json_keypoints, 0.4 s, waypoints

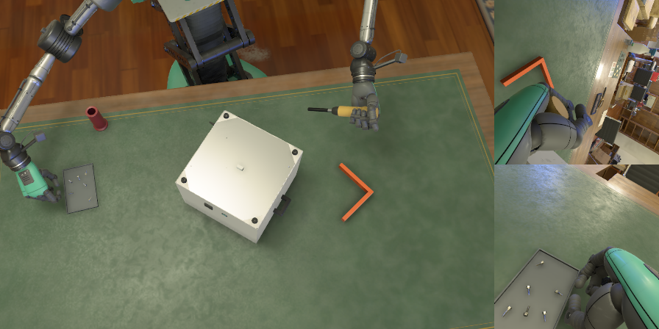R 381 -676 44, 5 27 -96, 98 -19 -1, 2, tips 18 34 107, 18 59 108, 6 44 74, -10 40 66, -21 39 60. L 713 146 253, 64 -73 24, -54 -20 82, 0, tips 36 -63 103, 20 -35 71, 5 -34 70, -9 -32 63, -22 -31 60. Base. Camera 1007 -367 1296, -32 17 -93, 48 88 0
{"right": {"points": [375.6, -708.7, 159.7, 370.4, -674.3, 44.4, 392.3, -678.6, 44.3], "thumb": [17.8, 34.2, 106.7], "index": [18.4, 59.5, 107.9], "middle": [5.8, 43.5, 74.2], "ring": [-9.9, 40.1, 66.3], "little": [-21.2, 39.3, 59.7]}, "left": {"points": [636.9, 233.6, 224.2, 708.0, 143.6, 260.9, 718.8, 147.6, 244.5], "thumb": [35.9, -63.1, 102.5], "index": [19.7, -35.5, 70.7], "middle": [5.3, -34.1, 69.7], "ring": [-9.0, -32.4, 63.2], "little": [-21.8, -31.2, 60.4]}, "base": [0.0, 0.0, 0.000]}

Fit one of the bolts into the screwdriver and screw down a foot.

{"right": {"points": [385.7, -715.4, 144.7, 380.4, -677.7, 30.4, 401.7, -681.2, 30.3], "thumb": [17.8, 34.0, 106.8], "index": [18.3, 59.2, 107.9], "middle": [5.7, 43.7, 74.5], "ring": [-9.9, 40.1, 66.4], "little": [-21.2, 39.3, 59.8]}, "left": {"points": [646.4, 261.4, 141.0, 728.6, 178.9, 171.7, 736.4, 182.5, 153.7], "thumb": [34.0, -66.2, 100.9], "index": [19.5, -43.7, 55.1], "middle": [5.5, -44.1, 59.8], "ring": [-9.2, -41.5, 53.4], "little": [-22.0, -41.3, 45.9]}}
